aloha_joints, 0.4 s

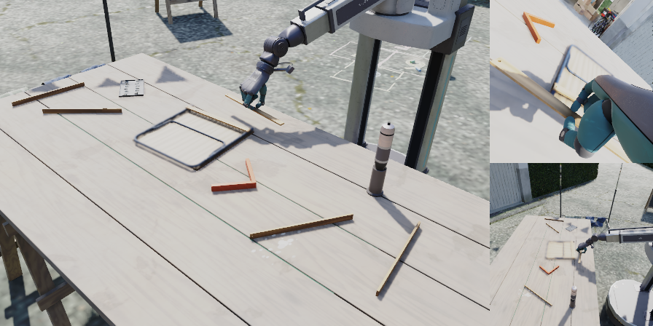R joints 14 72 90 11 -35 -16, 693 -120 58, 2 2 -100, 100 -8 2, 0, tips 18 35 105, 19 61 104, 7 32 72, -8 29 65, -17 31 58. Torso joints 691. Base. Camera 1825 879 853, -61 -56 -56, -68 73 1
[0.242, 1.256, 0.090, 0.200, -0.603, -0.288, 0.00, 0.018, 0.035, 0.105, 0.019, 0.061, 0.104, 0.007, 0.032, 0.072, -0.008, 0.029, 0.065, -0.017, 0.031, 0.058, 0.691, 0.000, 0.000, 0.000]

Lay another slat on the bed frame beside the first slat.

[0.306, 1.327, 0.178, 0.276, -0.762, -0.458, 0.00, 0.018, 0.040, 0.102, 0.019, 0.057, 0.102, 0.007, 0.033, 0.072, -0.008, 0.029, 0.064, -0.016, 0.031, 0.059, 0.691, 0.000, 0.000, 0.000]
